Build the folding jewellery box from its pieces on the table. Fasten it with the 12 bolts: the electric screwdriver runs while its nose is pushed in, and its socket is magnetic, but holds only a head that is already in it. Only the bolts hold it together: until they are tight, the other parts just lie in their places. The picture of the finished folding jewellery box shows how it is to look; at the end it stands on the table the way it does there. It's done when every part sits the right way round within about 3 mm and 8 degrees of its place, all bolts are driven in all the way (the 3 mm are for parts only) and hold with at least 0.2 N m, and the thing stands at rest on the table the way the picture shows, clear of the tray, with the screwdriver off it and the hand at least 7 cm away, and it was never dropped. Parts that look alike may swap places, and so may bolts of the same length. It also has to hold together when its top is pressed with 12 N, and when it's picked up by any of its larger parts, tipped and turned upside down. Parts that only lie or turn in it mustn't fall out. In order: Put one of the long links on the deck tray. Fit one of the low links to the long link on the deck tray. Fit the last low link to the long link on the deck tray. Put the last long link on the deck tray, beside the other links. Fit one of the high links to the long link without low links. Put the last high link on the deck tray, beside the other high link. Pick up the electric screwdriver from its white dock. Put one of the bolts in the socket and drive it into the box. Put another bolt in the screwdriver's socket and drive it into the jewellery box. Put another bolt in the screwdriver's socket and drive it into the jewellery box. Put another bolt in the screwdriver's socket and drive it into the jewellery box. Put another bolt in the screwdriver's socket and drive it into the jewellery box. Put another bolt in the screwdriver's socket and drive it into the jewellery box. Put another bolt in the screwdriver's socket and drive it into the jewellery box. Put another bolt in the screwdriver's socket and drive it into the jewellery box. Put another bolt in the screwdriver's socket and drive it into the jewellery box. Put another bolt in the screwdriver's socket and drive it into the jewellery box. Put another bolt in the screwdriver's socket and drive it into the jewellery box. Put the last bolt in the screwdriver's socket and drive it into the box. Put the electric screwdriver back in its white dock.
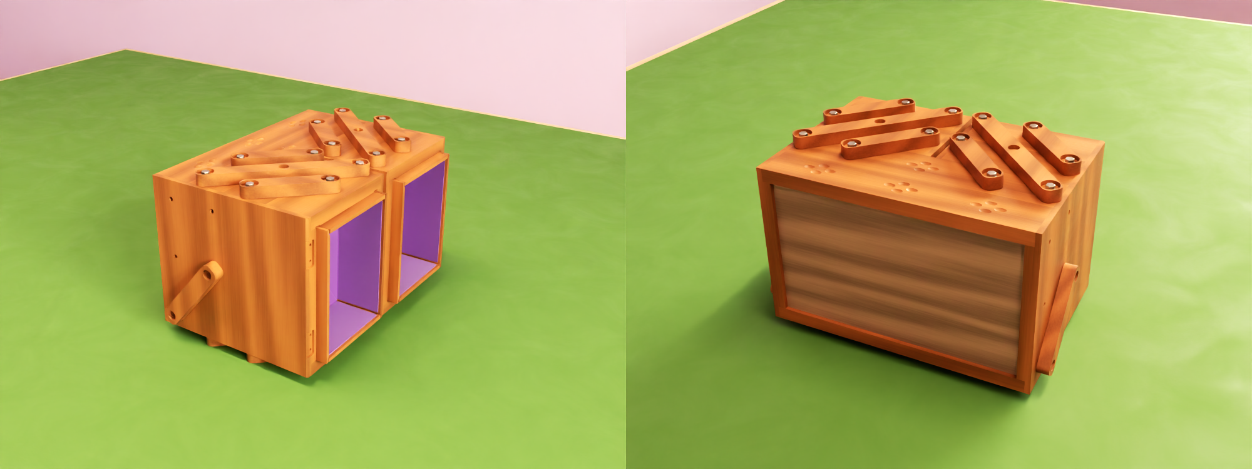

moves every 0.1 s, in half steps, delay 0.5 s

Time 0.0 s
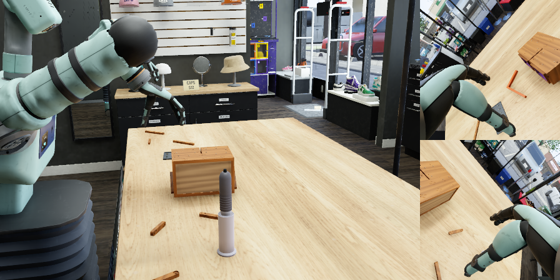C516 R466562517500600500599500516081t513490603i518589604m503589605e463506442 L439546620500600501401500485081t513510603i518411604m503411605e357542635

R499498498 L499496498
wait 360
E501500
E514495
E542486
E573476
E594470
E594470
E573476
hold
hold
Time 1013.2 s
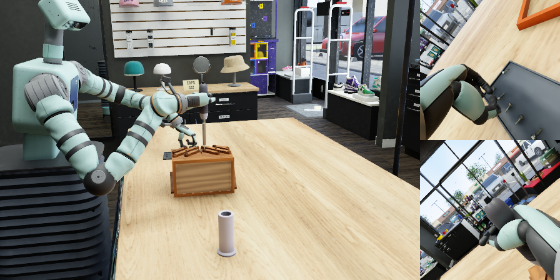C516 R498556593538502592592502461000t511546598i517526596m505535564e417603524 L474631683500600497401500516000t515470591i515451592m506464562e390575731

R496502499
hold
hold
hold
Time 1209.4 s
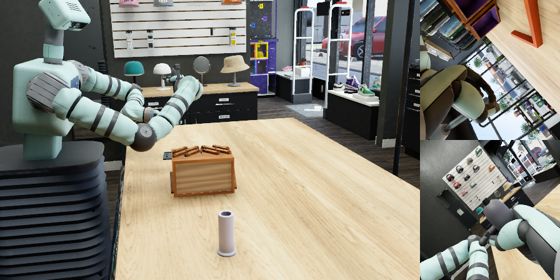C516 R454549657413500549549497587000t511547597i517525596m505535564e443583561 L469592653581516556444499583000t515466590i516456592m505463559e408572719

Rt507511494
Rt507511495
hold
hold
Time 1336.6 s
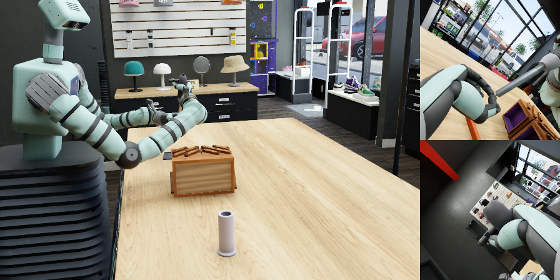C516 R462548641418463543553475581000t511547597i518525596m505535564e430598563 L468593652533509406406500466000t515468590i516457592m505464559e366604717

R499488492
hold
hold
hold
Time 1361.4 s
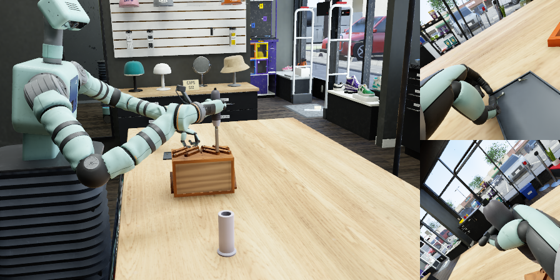C516 R504560586512497599599502488000t511547597i518525596m505535564e419591508 L478632687514593467401513493000t514470591i515451592m505464562e383578732

hold
hold
R498504498
hold
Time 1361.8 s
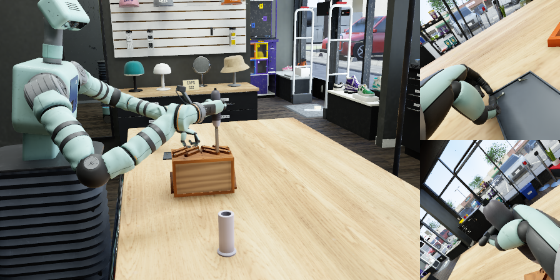C516 R504560586512497599599502488000t511547597i518525596m505535564e419591508 L478632687514593467401513493000t514470591i515451592m505464562e383578732

hold
R500504500
hold
hold
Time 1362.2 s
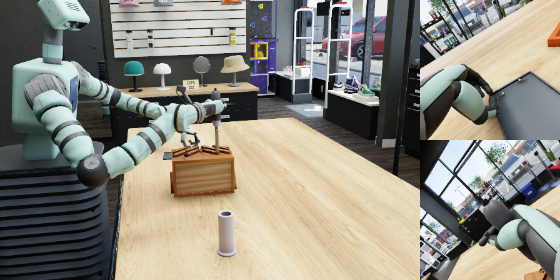C516 R504560586512497599599502488000t511547597i518525596m505535564e419591508 L478632687514593467401513493000t514470591i515451592m505464562e383578732

hold
R498504498
hold
hold
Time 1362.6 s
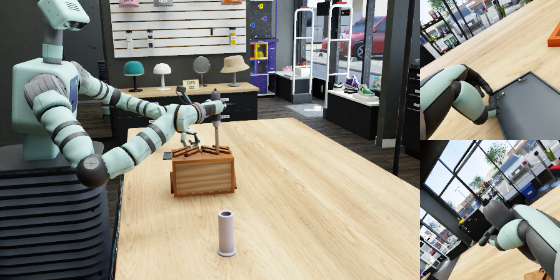C516 R504560586512497599599502488000t511547597i518525596m505535564e419591508 L478632687514593467401513493000t514470591i515451592m505464562e383578732

R500504498
hold
hold
hold
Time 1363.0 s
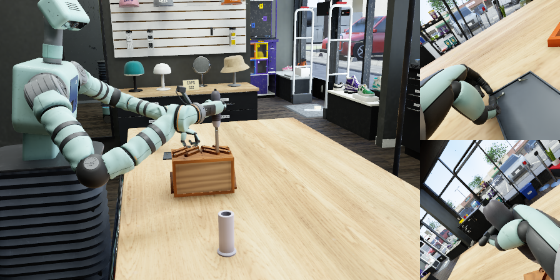C516 R504561586512497599599502488000t511547597i518525596m505535564e419591508 L478632687514593467401513493000t514470591i515451592m505464562e383578732

R498504498
hold
hold
R500504500
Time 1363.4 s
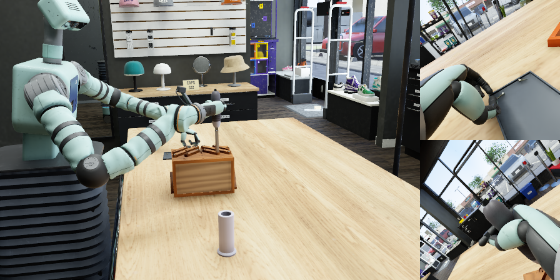C516 R504561586512497599599502488000t511547597i518525596m505535564e419591508 L478632687514593467401513493000t514470591i515451592m505464562e383578732

hold
hold
R500504498i501493495
hold
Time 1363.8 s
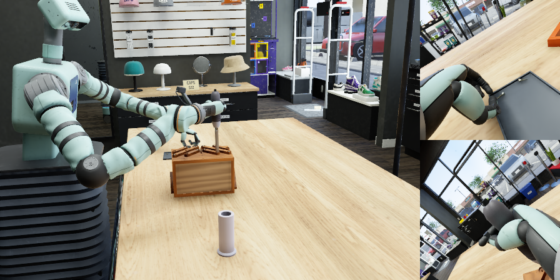C516 R504561586512497599599502488000t511547597i518524596m505535564e419591508 L478632687514593467401513493000t514470591i515451592m505464562e383578732

hold
hold
R498506498
hold
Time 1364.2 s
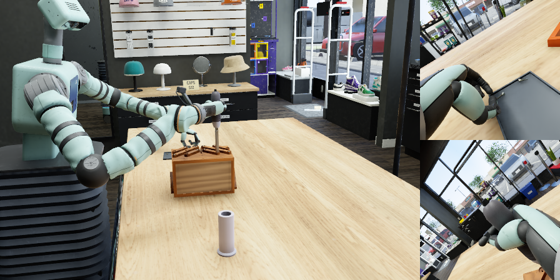C516 R504561586512497599599502488000t511547597i518525596m505535564e419591508 L478632687514593467401513493000t514470591i515451592m505464562e383578732

hold
hold
Rt506510495
hold
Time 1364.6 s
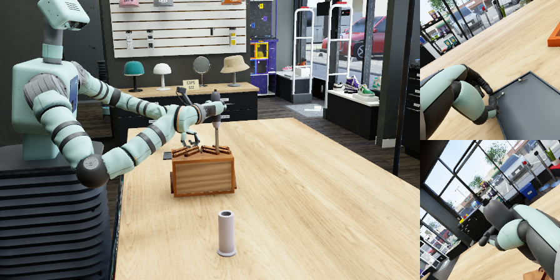C516 R504561586512497599599502488000t511547597i517525596m505535564e419591508 L478632687514593467401513493000t514470591i515451592m505464562e383578732

hold
hold
hold
Ri502492494
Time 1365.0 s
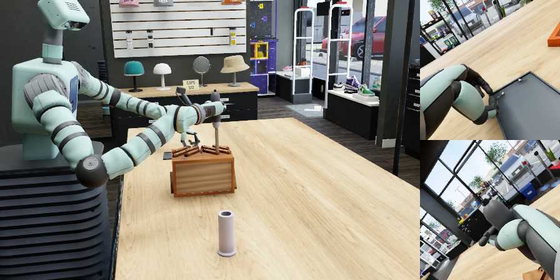C516 R504561586512497599599502488000t511547597i517525596m505535564e419591508 L478632687514593467401513493000t514470591i515451592m505464562e383578732

hold
hold
Ri501493495e509440454
hold
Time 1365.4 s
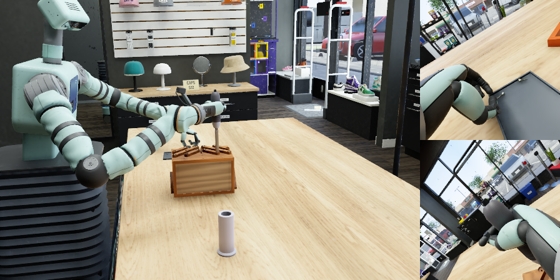C516 R504561586512497599599502488000t511547597i517525596m505535564e419591508 L478632687514593467401513493000t514470591i515451592m505464562e383578732

R499504496
Ri502492494
hold
hold
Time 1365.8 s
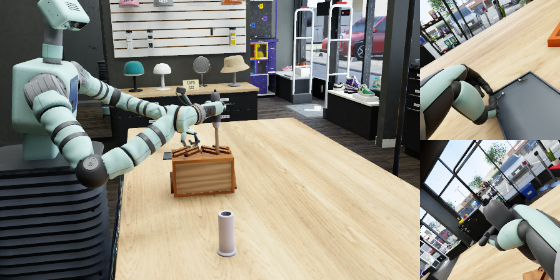C516 R504561586512497599599502488000t511547597i518525596m505535564e420586504 L478632687514593467401513493000t514470591i515451592m505464562e383578732

hold
Ri501493495
hold
hold
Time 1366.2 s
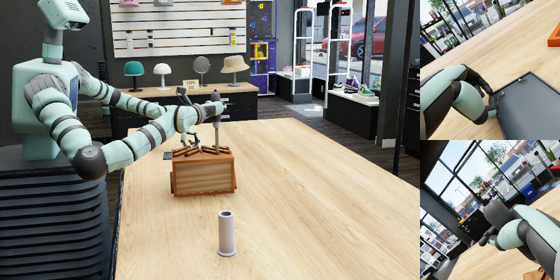C516 R504561586512497599599502488000t511547597i518525596m505535564e420583502 L478632687514593467401513493000t514470591i515451592m505464562e383578732

Ri502492494
hold
hold
hold
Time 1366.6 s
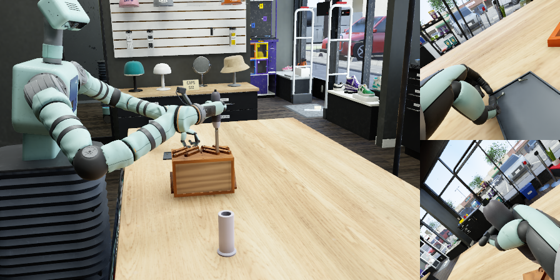C516 R504561586512497599599502488000t511547597i517525596m505535564e420583502 L478632687514593467401513493000t514470591i515451592m505464562e383578732

Ri501493495
hold
hold
Ri502492494
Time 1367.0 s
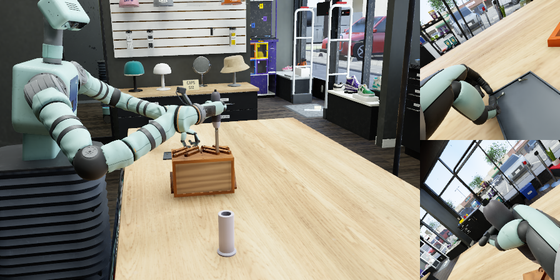C516 R504561586512497599599502488000t511547597i518525596m505535564e420583502 L478632687514593467401513493000t514470591i515451592m505464562e383578732

hold
hold
hold
Ri501493495
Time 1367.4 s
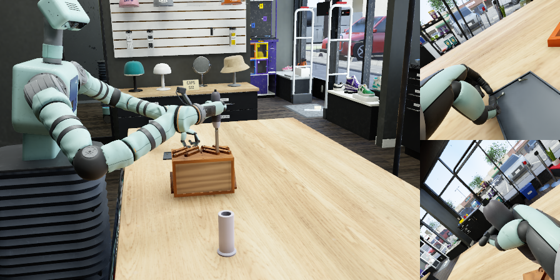C516 R504561586512497599599502488000t511547597i517525596m505535564e420583502 L478632687514593467401513493000t514470591i515451592m505464562e383578732

hold
hold
Ri502492494
hold
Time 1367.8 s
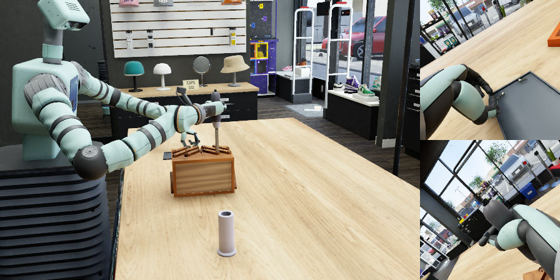C516 R504561586512497599599502488000t511547597i518525596m505535564e420583502 L478632687514593467401513493000t514470591i515451592m505464562e383578732

hold
hold
Ri501493495
hold
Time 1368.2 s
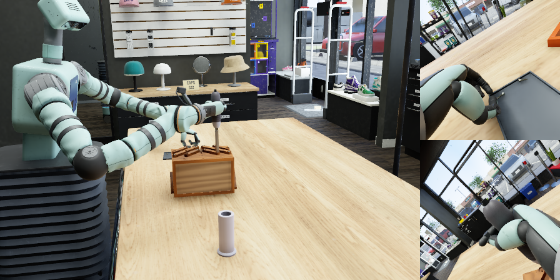C516 R504561586512497599599502488000t511547597i517525596m505535564e420583502 L478632687514593467401513493000t514470591i515451592m505464562e383578732

hold
Ri502492494
hold
hold
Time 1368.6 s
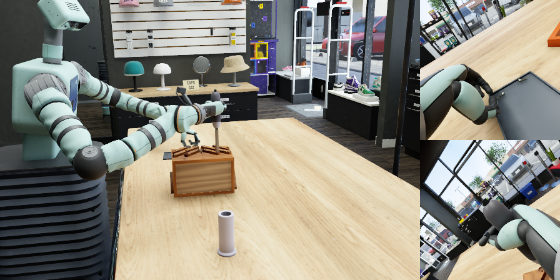C516 R504561586512497599599502488000t511547597i518525596m505535564e420583502 L478632687514593467401513493000t514470591i515451592m505464562e383578732

hold
Ri501493495
hold
hold
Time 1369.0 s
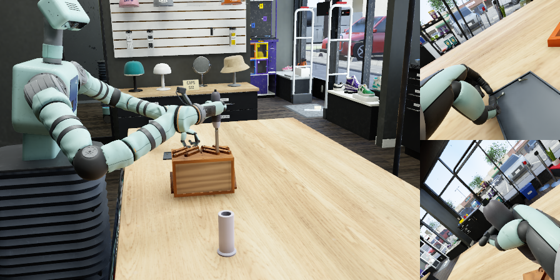C516 R504561586512497599599502488000t511547597i518525596m505535564e420583502 L478632687514593467401513493000t514470591i515451592m505464562e383578732

Ri502492494
hold
hold
hold
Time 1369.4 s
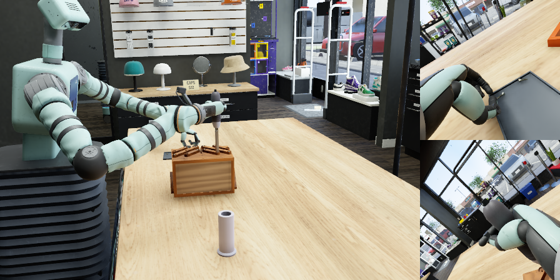C516 R504561586512497599599502488000t511547597i517525596m505535564e420583502 L478632687514593467401513493000t514470591i515451592m505464562e383578732

hold
Ri501493495
hold
hold
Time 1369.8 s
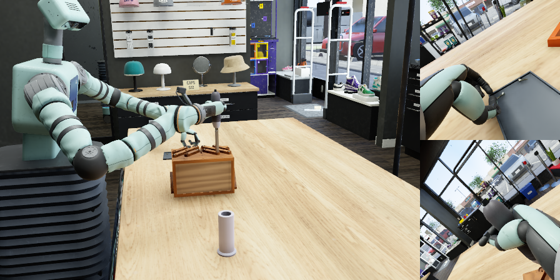C516 R504561586512497599599502488000t511547597i518525596m505535564e420583502 L478632687514593467401513493000t514470591i515451592m505464562e383578732

Ri502492494
hold
hold
hold
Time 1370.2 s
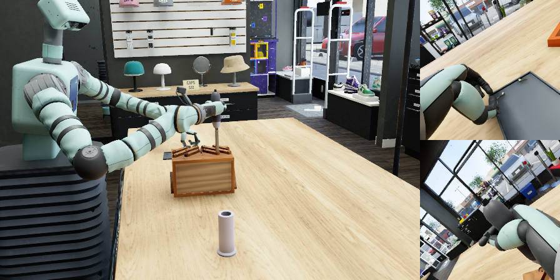C516 R504561586512497599599502488000t511547597i517525596m505535564e420583502 L478632687514593467401513493000t514470591i515451592m505464562e383578732

hold
hold
hold
hold
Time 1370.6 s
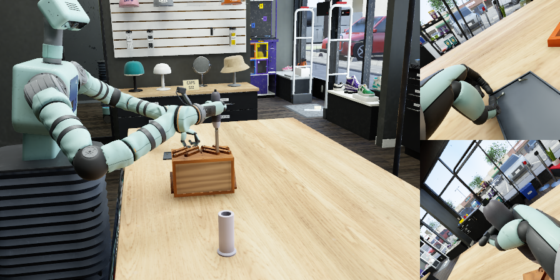C516 R504561586512497599599502488000t511547597i518525596m505535564e420583502 L478632687514593467401513493000t514470591i515451592m505464562e383578732

hold
hold
hold
hold
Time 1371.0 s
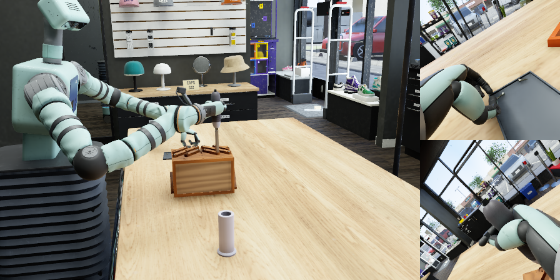C516 R504561586512497599599502488000t511547597i518525596m505535564e420583502 L478632687514593467401513493000t514470591i515451592m505464562e383578732

hold
hold
hold
Ri502493495
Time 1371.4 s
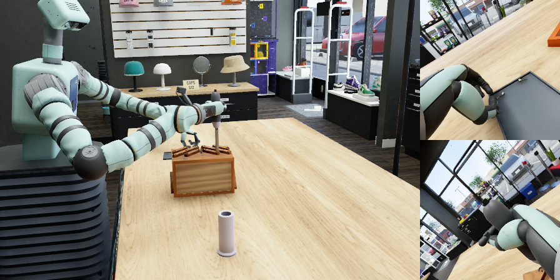C516 R504561586512497599599502488000t511547597i518525596m505535564e420583502 L478632687514593467401513493000t514470591i515451592m505464562e383578732

hold
hold
hold
hold
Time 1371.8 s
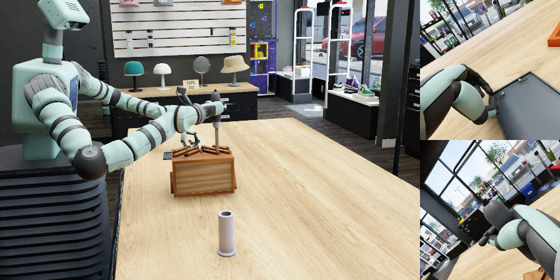C516 R504561586512497599599502488000t511547597i518525596m505535564e420583502 L478632687514593467401513493000t514470591i515451592m505464562e383578732

hold
hold
hold
hold
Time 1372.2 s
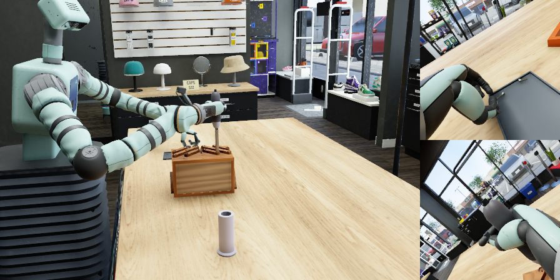C516 R504561586512497599599502488000t511547597i518525596m505535564e420583502 L478632687514593467401513493000t514470591i515451592m505464562e383578732

hold
hold
hold
L500498498502498500500
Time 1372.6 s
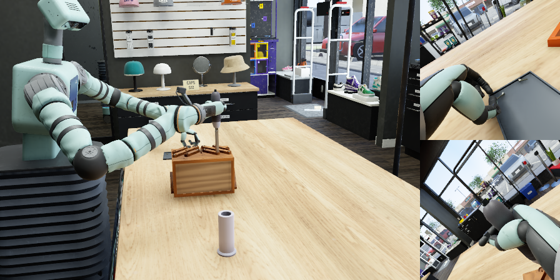C516 R504561586512497599599502488000t511547597i518525596m505535564e420583502 L478632687514593467401513493000t514470591i515451592m505464562e383578732

L501502494502494500500
L503504491500492500500
L503504491500490500500
L503504491500490498500
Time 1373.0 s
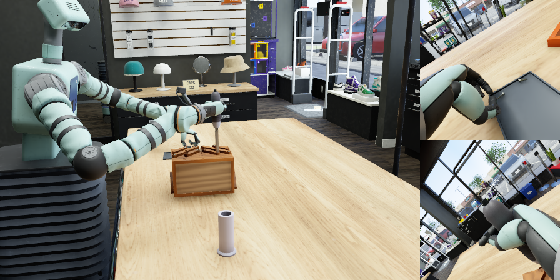C516 R504561586512497599599502488000t511547597i518525596m505535564e420583502 L478632687514593467401513493000t514470591i515451592m505464562e383578732

L505504491502490498500
L503508493502492500500
L501510496
L500508498
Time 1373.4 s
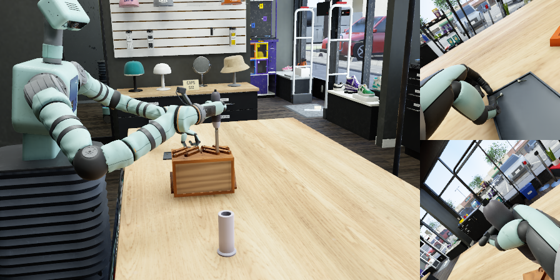C516 R504561586512497599599502488000t511547597i518525596m505535564e420583502 L478633685516594469402513488000t514470591i515451592m505464562e383582731

hold
hold
hold
hold
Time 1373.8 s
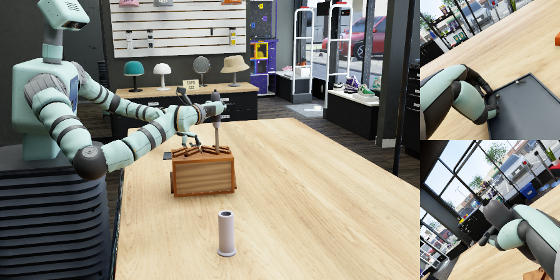C516 R504561586512497599599502488000t511547597i518525596m505535564e420583502 L479635684518594470402514482000t514470591i515451592m505464562e383586728

hold
hold
hold
hold
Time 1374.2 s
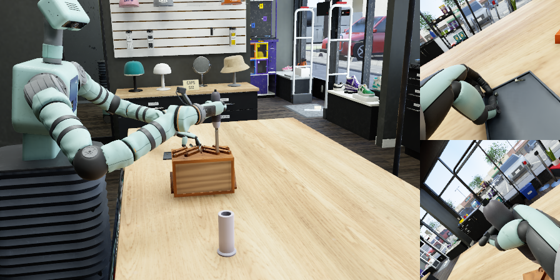C516 R504561586512497599599502488000t511547597i518525596m505535564e420583502 L479636684519594470402514483000t514470591i515451592m505464562e383586728

hold
hold
hold
hold
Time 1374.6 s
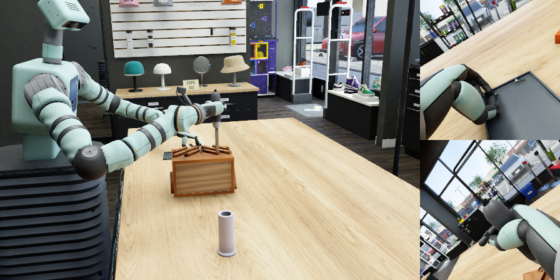C516 R504561586512497599599502488000t511547597i518525596m505535564e420583502 L479636684519594470402514483000t514470591i515451592m505464562e383586728

hold
hold
hold
L500500500
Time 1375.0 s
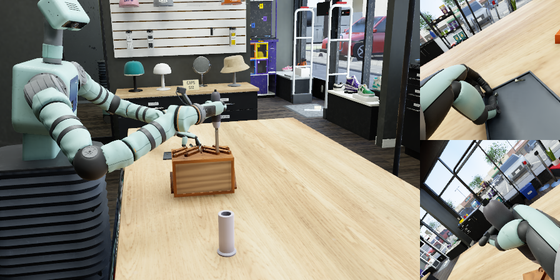C516 R504561586512497599599502488000t511547597i518525596m505535564e420583502 L479636684519594470402514483000t514470591i515451592m505464562e383586728

L500502498
hold
Lt500501500
hold
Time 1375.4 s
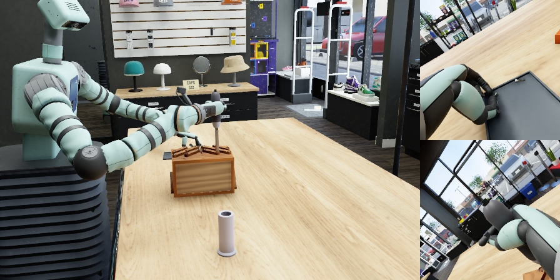C516 R504561586512497599599502488000t511547597i518525596m505535564e420583502 L479636684519594470402514483000t514470591i515451592m505464562e383586728

Lt500501501
L498498500t500496501i500505500
hold
L500500500i501505500
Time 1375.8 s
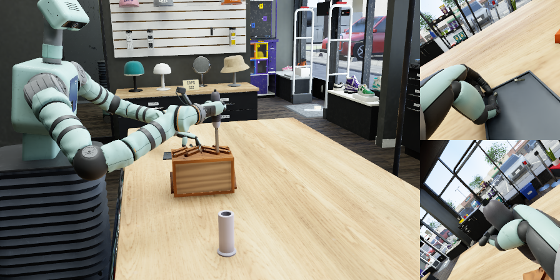C516 R504561586512497599599502488000t511547597i518525596m505535564e420583502 L479636684519594470403514483000t514469590i515451592m505464562e383586728

Lt500496500i501503500
Lt500500499i500502499m500500499
Lm500500498
L500498498
